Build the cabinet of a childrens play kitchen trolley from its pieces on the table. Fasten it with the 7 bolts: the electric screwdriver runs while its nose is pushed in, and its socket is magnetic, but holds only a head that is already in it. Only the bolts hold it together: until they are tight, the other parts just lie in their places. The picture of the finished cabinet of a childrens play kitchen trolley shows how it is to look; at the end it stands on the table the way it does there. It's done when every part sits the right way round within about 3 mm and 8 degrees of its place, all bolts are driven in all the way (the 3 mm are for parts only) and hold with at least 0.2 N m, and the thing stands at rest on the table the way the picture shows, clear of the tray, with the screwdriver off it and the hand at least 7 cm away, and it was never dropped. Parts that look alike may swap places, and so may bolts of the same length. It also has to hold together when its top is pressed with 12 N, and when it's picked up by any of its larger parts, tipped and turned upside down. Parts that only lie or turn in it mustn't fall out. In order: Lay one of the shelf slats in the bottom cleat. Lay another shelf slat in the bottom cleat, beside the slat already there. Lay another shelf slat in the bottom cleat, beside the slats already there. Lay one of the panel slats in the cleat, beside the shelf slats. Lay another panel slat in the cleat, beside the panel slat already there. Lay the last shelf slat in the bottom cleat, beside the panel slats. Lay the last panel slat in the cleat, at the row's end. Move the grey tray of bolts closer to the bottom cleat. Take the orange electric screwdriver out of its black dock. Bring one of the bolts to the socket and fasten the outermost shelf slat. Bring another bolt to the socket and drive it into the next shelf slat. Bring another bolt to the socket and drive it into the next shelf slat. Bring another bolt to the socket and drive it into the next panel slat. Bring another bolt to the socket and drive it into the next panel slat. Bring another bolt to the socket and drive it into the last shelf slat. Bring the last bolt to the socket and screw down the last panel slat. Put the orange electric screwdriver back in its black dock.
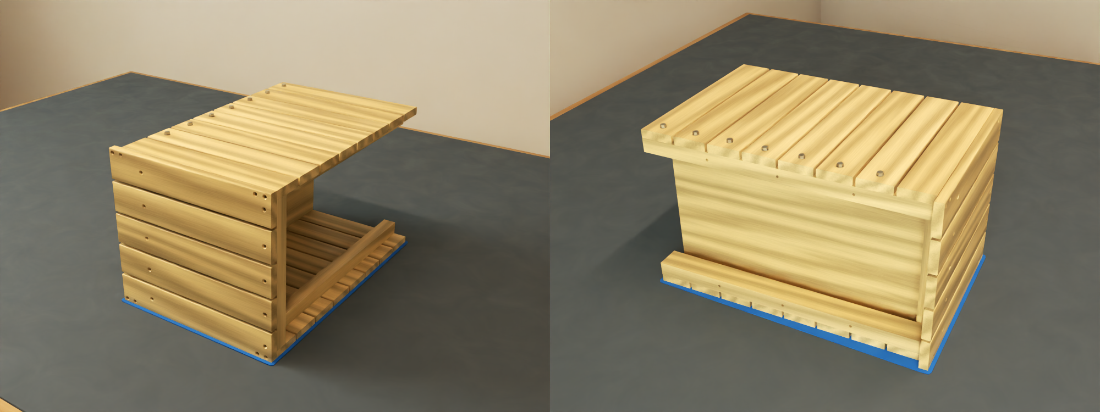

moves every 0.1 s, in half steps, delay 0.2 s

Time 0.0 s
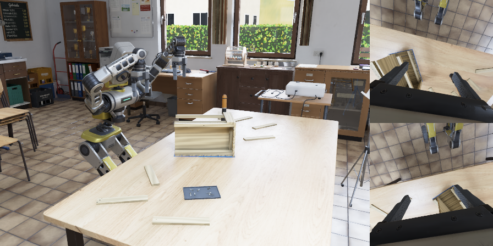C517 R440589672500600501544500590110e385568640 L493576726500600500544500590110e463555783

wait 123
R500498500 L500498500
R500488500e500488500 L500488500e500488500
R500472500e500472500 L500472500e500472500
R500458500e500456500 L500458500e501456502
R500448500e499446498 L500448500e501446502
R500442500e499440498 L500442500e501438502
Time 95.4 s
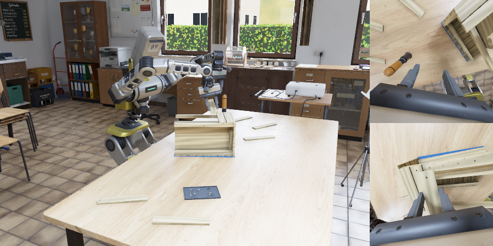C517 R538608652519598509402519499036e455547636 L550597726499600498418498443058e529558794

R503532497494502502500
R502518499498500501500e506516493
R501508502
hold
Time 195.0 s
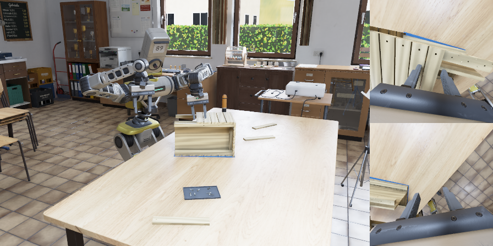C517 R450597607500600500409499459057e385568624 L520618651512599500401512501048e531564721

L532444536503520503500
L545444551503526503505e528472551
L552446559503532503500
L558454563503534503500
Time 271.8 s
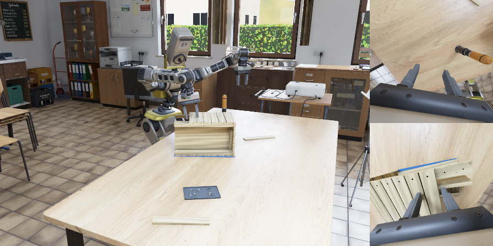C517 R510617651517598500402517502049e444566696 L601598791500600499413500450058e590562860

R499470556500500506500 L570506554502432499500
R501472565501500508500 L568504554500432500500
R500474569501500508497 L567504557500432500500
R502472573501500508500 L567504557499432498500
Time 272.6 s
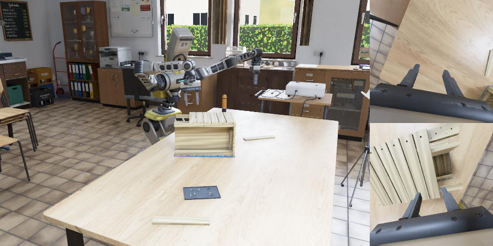C517 R510604676508600499400508502050e438558700 L629599814500600500495500400058e589567870

R500478563501500508500 L560502551502440499500
R502482551500498506500 L550502542502448499500
R502488536502498504500 L536502529501462497500
R500494522502500504500 L522500517499478498500
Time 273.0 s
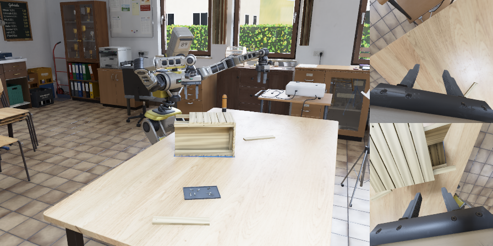C517 R510599691502600499400502502050e438554702 L643600825500600500543500410058e590567868

R499498509 L509498507499490498500
L503500503
R500500500
hold
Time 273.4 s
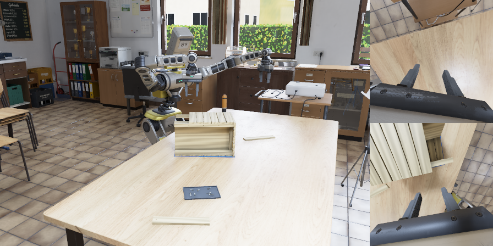C517 R510597696499600499400499501050e439552703 L649600830500600500560500420058e590567866

hold
R497500499 L500500494500502500500 B498500493
R485500495500504500500 L501500476500504500500 B493500479
R463500489500508500500 L502498447500508500500 B487500463
R447500487499512498500 L498498427502512499500 B482501449
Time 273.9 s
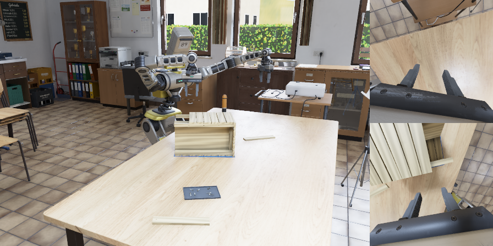C517 R509597696499600500400499502050e438552704 L649600828501600500559499419058e591567866

R444500491500512500500 L495498424502512499500 B479501438
R453498496500510500500 L492500434500510500500 B477502432
R464498497500508500500 L491500452500508500500 B477502430
R478500500500506500500 L493500473500506500500 B477502432
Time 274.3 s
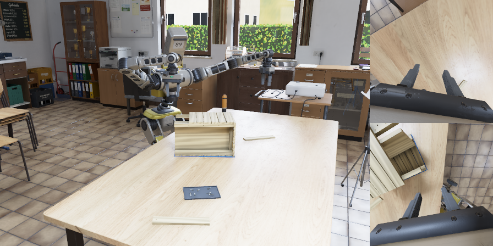C517 R477597697499600500403499524050e409555716 L643600795501600500540500408058e592565842

R494500502 L498500494 B479501437
R511500500501498502500 L506500515498498501500 B483501447
R526500496501494502500 L516500534497494499500 B487500460
R544500491500490500500 L528504551500490500500 B492500475
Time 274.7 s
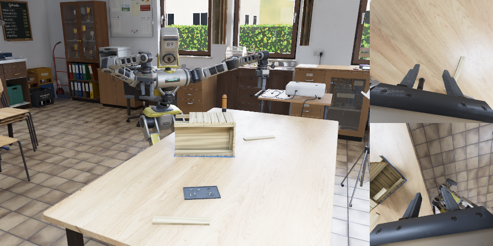C517 R442597707500600500412500547050e380557741 L626600763500600501516501401058e586565820

R553500491500488500500 L531502565500488500500
R555500491500488500500 L530500568500488500500
R546500492500490500500e538482487 L525502557500490500500
R526500496500494500500 L513500536500494500500
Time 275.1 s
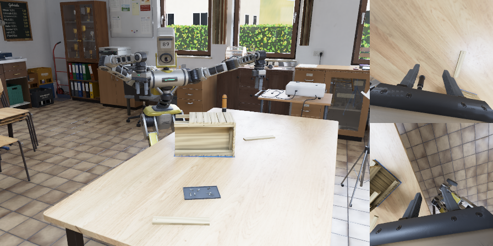C517 R437597711500600500413500549050e377554749 L623600763501600500514500401058e587566822

R510500498 L504498516
hold
hold
hold
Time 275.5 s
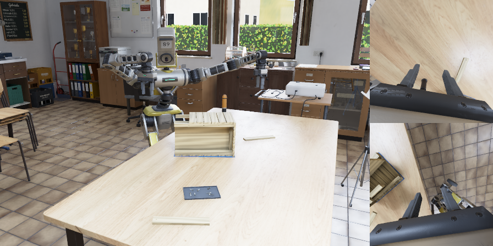C517 R445597710499600500410499544050e383552746 L627600772501600500520499402058e590567830

hold
R500500500500498500500 L500500500
R500500500500500500500
B500500498
R494500500500502500500 L497500493 B502500491
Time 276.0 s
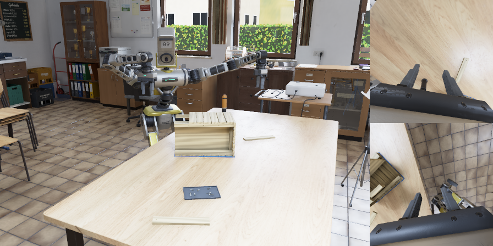C517 R445597710499600500410499544050e383552746 L627600772501600500519500402058e590567830

R482500503500504500500 L490500476500504500500 B504500480
R469502504500508500500 L482500457500508500500 B507500468
R459502506500510500500 L476500447500510500500 B509500456
R459500510500510500500 L473500444500510500500 B511499446
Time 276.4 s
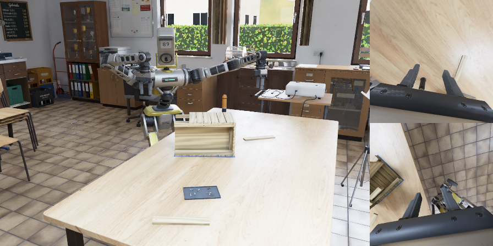C517 R440597710499600500412499548050e380552748 L624600765501600500516500401058e589567824

R460500512500510500500 L471500449500510500500 B512499438
R464500513500508500500 L472498458500508500500 B514499432
R473500513500506500500 L477498464499506498500 B515499427
R481500512502506499500 L480500472499506498500 B515499424
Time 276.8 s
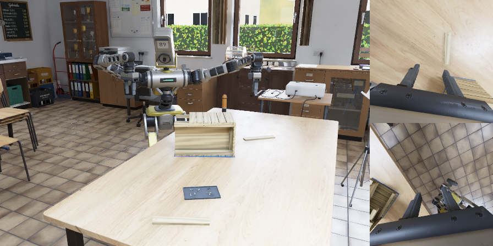C517 R414597714499600500425500567050e362555763 L606600726500600500493500400058e583565791

R485500511 L482500482 B515499422
R490500508501502502500 L488500492500502500500 B515499423
L497500497 B515499426
R505500496 L506500504 B514499430
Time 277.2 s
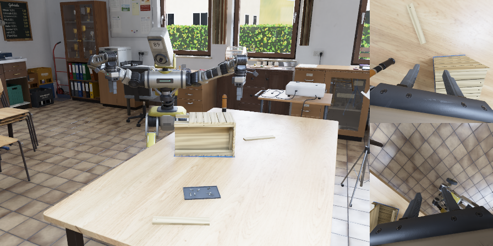C517 R386597725500600500446500584050e348558785 L574600685501600500466500406058e567565754

R510498492500496500500 L515500509498498501500 B513499437
R514498486500494500500 L525500513498494501500 B511499445
R518500480500494500500 L535500518500492500500 B509500454
R522500474500494500500 L543500521500492500500 B507500465
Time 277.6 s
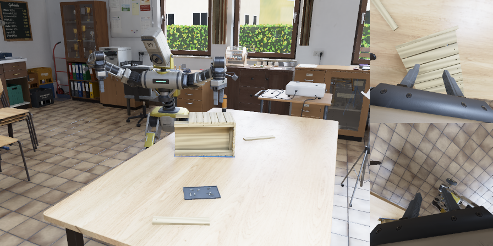C517 R367597738499600501464499593050e342557803 L543600659501600499447500415058e550565729

R524498469500492500500 L550500523500492500500 B505500477
R525500466500490500500 L556500527500490500500 B502500489
R525500466500490500500 L556500527500490500500
R525500470500490500500 L549500525500492500500
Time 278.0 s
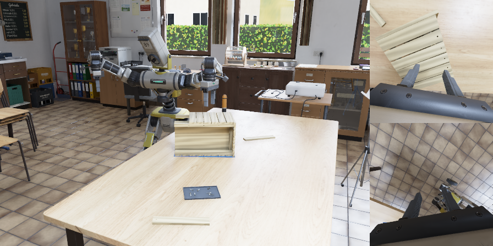C517 R362597740500600501470499595050e343555808 L533600652501600499443500418058e547566720

R516500481 L530500516500494500500
R507500491e507492495 L514500507
hold
R501500497498498501500 L503500501
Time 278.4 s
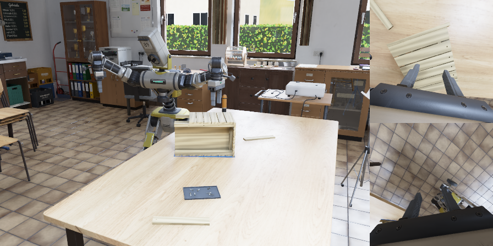C517 R367597734499600501464499593050e345553802 L542600657501600499448499415058e554567724

hold
R500500500
hold
hold
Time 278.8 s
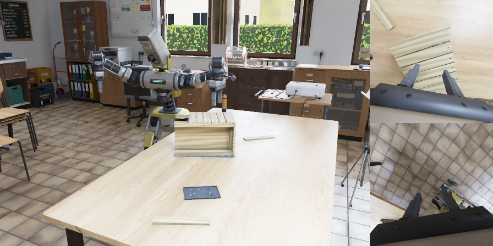C517 R367597734499600500463499593050e346552802 L543600657501600499448500415058e555568725

L500500500
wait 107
B501500498
R496500506500502500500 L490500496500502500500 B504500487
R484502519500506500500 L467500483500506500500 B509500470
R471502534500510500500 L440500471500510500500 B514499456
R468502539500512500500 L432500472500512500500 B516499451
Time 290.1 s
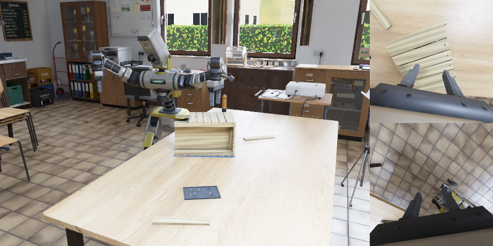C517 R364597737499600500467499594050e345552804 L537600653500600499445499416058e553567723

R482500529 L455500484 B515500457
R502498504500500500500 L500500500500500500500 B509500473
R517498473500492500500 L546500511500492500500
R524498458500488500500 L571500520500488500500
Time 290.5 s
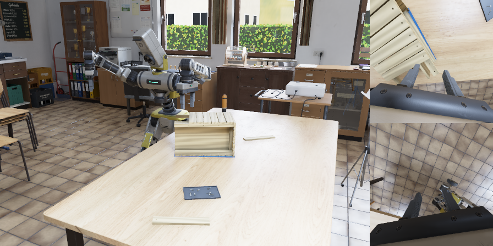C517 R348598752499600500486500599050e341555821 L501600636501600499430500429058e528566702

R523498460500490500500 L562500520498490501500
R512502476 L534500510
R503502492500498500500 L512500504500498500500
R501500497
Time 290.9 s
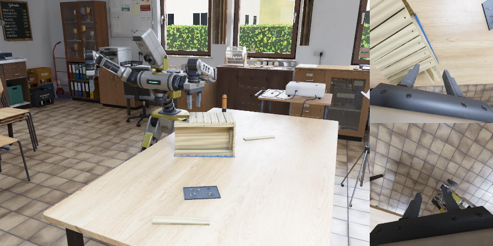C517 R352597744499600500479499598050e342553816 L513600639500600498434499424058e535568704

hold
hold
hold
hold
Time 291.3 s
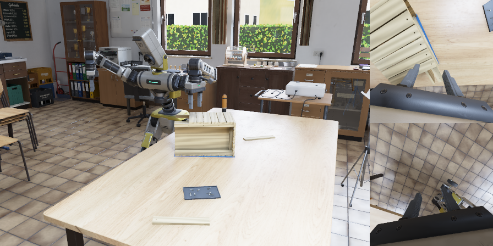C517 R352597744499600500479500598050e342552814 L513600639500600499435499424058e536568704

hold
B504500500
B514500500
B529500500
B542500500
B552500500
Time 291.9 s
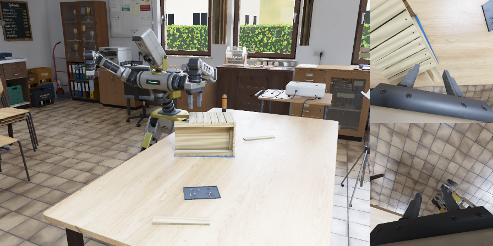C517 R351597742499600500479500598050e341552812 L513600638500600498435499424058e535568702

B558500500
B561500500
B560500500
B554500500
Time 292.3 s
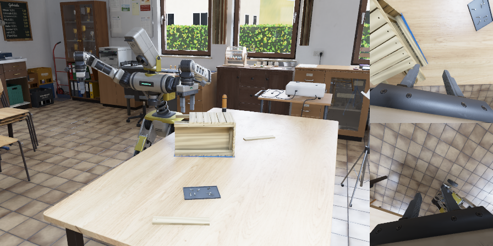C517 R341597724499600500479500598050e331552794 L502600619500600499435499424058e525568684

B545500500
B534500500
B521500500
hold
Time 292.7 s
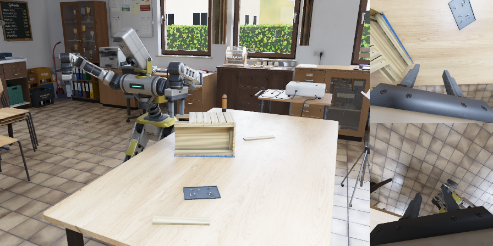C517 R328598703500600500479499598050e319552774 L490600598501600499435500424058e513568663

hold
hold
hold
hold
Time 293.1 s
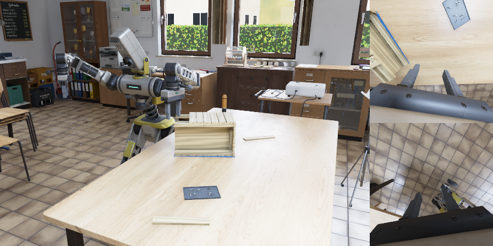C517 R326597698499600500479499598050e316552769 L487600594501600499435499424058e510568659

hold
hold
hold
hold
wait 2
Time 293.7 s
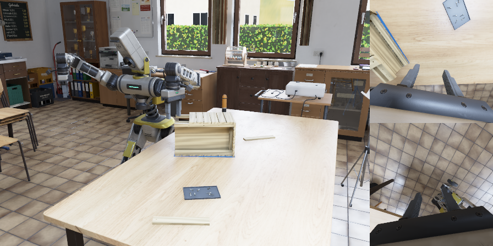C517 R326597699499600500479500598050e316552769 L487600594500600499435499424058e510568659

L503500501 B499500503
R505500491500498500500 L512500504500498500500 B498500514
R514500477500494500500 L535500512500494500500 B496500529
R525500461500490500500 L560502521500490500500 B494500545
R534498458500488500500 L570502529500488500500 B492500557
R534498462500488500500 L566500534500488500500 B490499565
